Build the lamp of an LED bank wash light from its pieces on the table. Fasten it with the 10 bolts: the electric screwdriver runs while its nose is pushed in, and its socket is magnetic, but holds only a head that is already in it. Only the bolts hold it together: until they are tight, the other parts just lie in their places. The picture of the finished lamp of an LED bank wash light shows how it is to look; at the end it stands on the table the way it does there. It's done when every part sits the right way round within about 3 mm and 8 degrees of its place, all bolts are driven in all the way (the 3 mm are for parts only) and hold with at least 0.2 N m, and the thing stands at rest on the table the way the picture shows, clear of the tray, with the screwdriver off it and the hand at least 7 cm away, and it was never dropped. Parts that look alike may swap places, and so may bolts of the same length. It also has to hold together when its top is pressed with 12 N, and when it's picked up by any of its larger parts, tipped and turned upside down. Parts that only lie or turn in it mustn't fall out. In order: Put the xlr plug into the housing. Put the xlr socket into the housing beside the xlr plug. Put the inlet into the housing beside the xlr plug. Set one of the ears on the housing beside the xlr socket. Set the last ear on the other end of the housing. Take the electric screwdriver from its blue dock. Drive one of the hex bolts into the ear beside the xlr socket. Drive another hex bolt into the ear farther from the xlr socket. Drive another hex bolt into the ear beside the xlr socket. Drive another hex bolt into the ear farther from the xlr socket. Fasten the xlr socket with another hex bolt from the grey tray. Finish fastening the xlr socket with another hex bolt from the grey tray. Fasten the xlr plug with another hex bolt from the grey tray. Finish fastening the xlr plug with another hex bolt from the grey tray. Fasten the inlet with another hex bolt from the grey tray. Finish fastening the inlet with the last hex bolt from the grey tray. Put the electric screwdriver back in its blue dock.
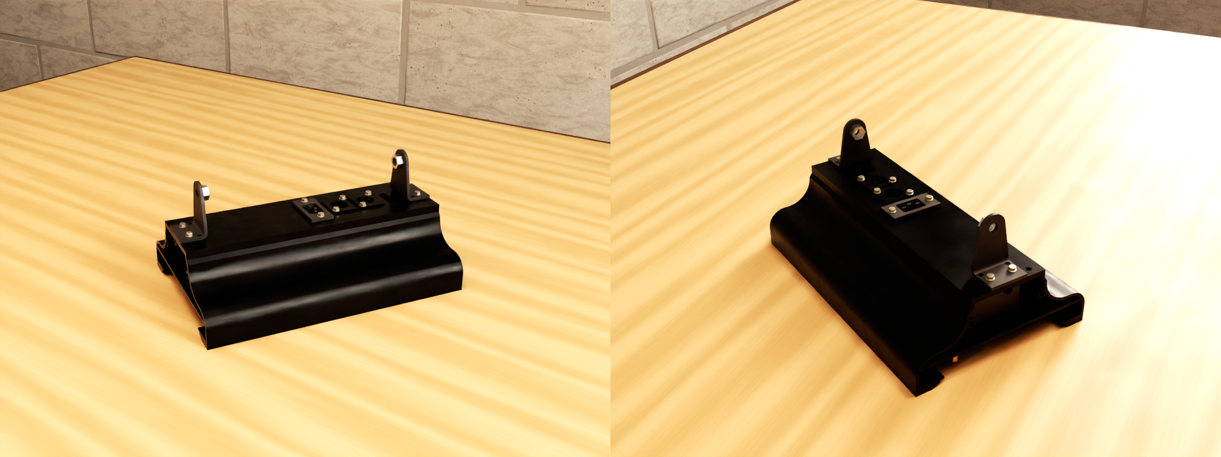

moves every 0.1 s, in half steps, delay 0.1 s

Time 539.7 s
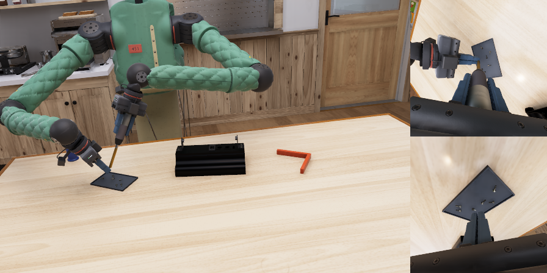C523 R400647527544586527448499585001e285604599 L414615537459588477572546551031e549587604

hold
hold
hold
hold
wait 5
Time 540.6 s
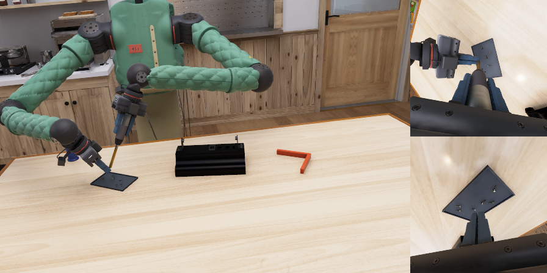C523 R400647527544586527448499585001e285604599 L414615537459588477572546551031e549587604

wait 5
R502498504500500500515
R502498504500500500507
R501496502
hold
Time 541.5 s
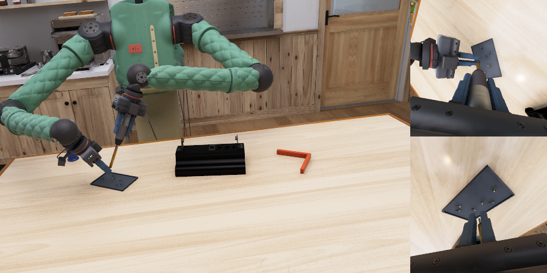C523 R400647527544586527448499585016e285604599 L414615537459589478573546551031e549587604

L502494504
L504486505
L509476507
L522462510501500497500
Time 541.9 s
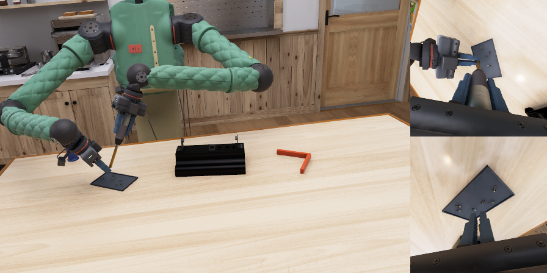C523 R400647527544586527448499585007e285604599 L414614537459589477573546551031e549587604

R503498501498498501500 L535450516503500492500
R504498500492494501500 L551440522506502489500
R506498500486488502500 L565440525508502483500
R511498495477476503500 L572442526511500480500
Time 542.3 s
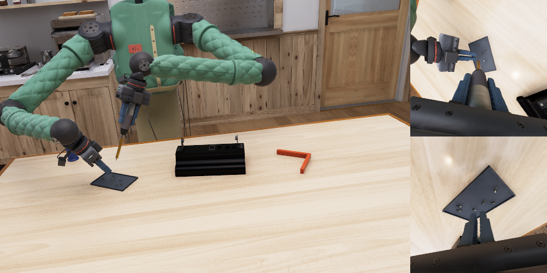C523 R400647526543587526446501584007e285604599 L422605540464591480575541552031e553580604

R514498492469468504500 L576446526513500479500
R518500490463462505500e518488481 L582454528513502479500
R517500489462460507500 L584458530513502479500
R517498489465458510500 L587464531513502479500
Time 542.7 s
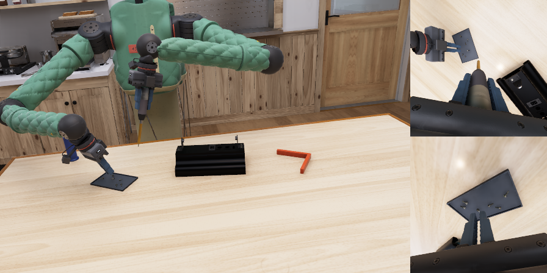C523 R403648524536592516428516568007e286602597 L438595546478597489581524554031e560568606

R517500489466458512500 L588470532511502480500
R517498489466458512500 L582484530512502482500
R515498489468456516500 L576498526510500483500
R515500489470458517500 L552516519508500488500
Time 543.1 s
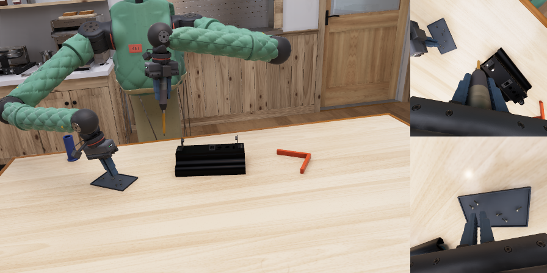C523 R407648521525597500410524536007e289599593 L456589552493600498584508554031e569561612

R514500487471458519500 L529528512505500491500
R514500487472458521500e526478474 L509536507
R514498487474458522500 L502538504
R511500491478464520500 L502530504
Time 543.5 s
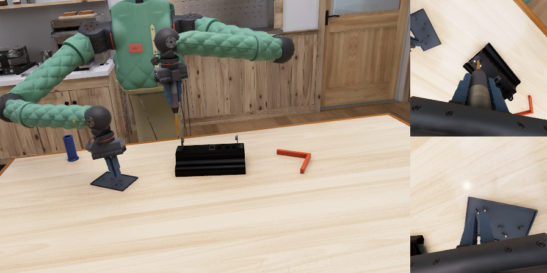C523 R410648517514598485401514500007e292595589 L464595555499600502584500555031e572562615

R508508494485474515500 L501516502
R504510498491484510500 L499504503
R502510499
R500504500498498501500
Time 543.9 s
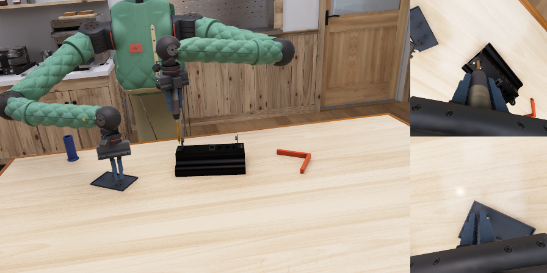C523 R413650515506597475402501478007e295592586 L464601555499600502584500555031e572565616

hold
hold
hold
hold
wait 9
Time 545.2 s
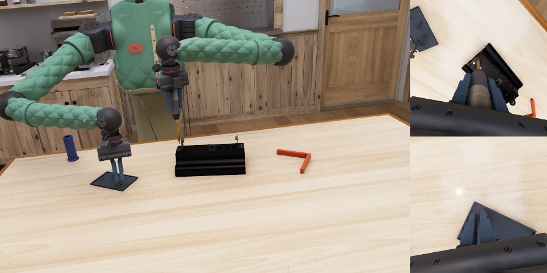C523 R413651515506597475403500477007e296593586 L464601555499600502584500555031e572565616

hold
hold
hold
hold
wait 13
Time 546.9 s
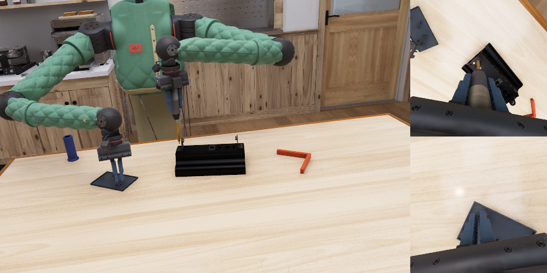C523 R413651515506597475403500477007e296593586 L464601555499600502584500555031e572565616

hold
hold
hold
hold
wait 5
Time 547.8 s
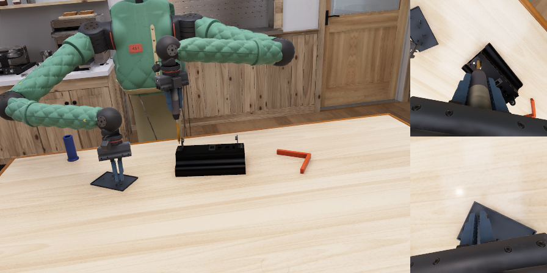C523 R413651515506597475403500477007e296593586 L464601555499600502584500555031e572565616

hold
hold
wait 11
L499498503
L499506503
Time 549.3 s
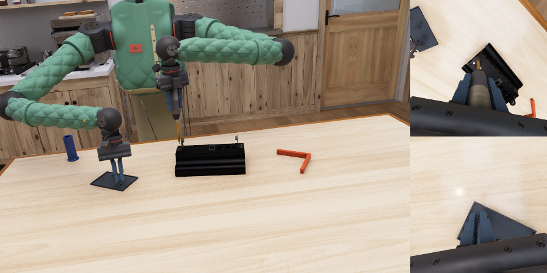C523 R413651515506597475403500477007e296593586 L464601555499600502584500555031e572565616

L499512503
L499512503
L499508503
L499504503
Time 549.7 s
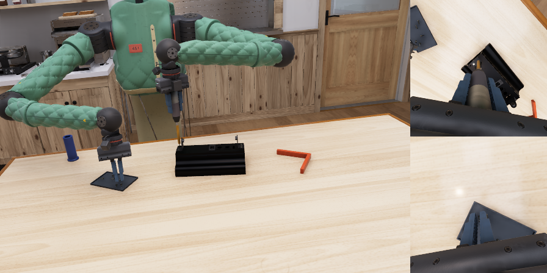C523 R413651515506597475403500477007e296593586 L464604555499600502584500555031e572566616

L498502501
hold
hold
hold
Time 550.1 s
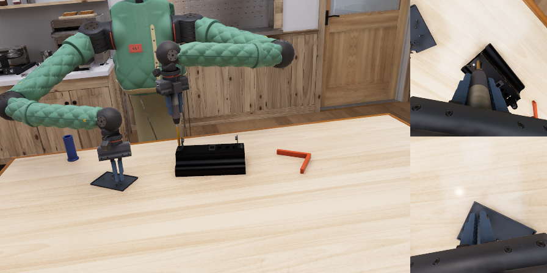C523 R413651515506597475403500477007e296593586 L464605555499600502584500555031e572567616

hold
hold
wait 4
L499498503
hold
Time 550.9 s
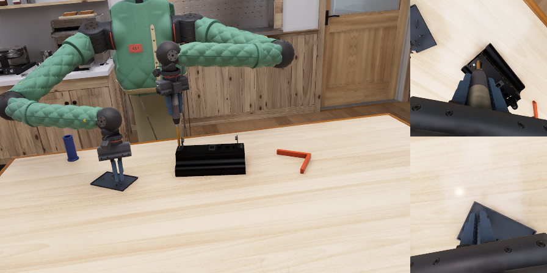C523 R413651515506597475403500477007e296593586 L464605555499600501584500555031e572567616

L502498504
L502498504
L498498505500502500500
L496498506
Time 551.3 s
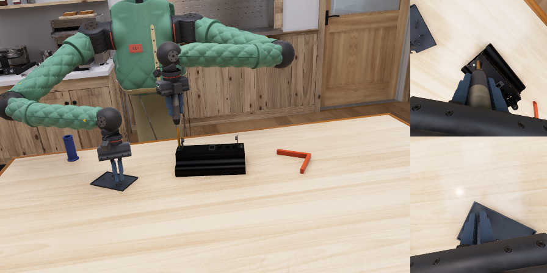C523 R413651515506597475403500477007e296593586 L464606555499600501584500554031e573567617

L494498502
L497498499
L499498498
L503498501
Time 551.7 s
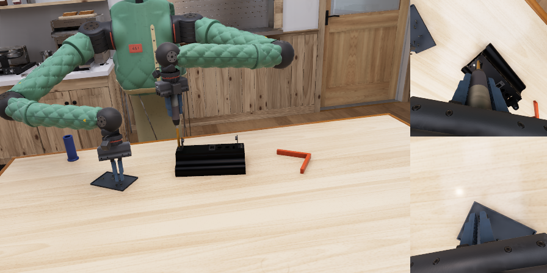C523 R413651515506597475403500477007e296593586 L464606555500600501584500554031e572567616

hold
L502498504
hold
hold
